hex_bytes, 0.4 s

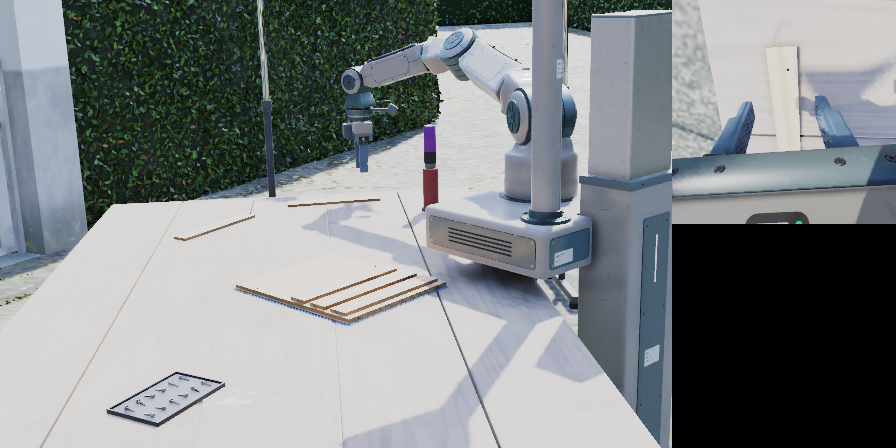R 46 480 2458, 0 100 0, 14 0 -99, 58. Base. Camera 574, -1 25 97, 100 4 0

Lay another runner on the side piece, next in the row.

7BA7FF84E80080081C794800800800
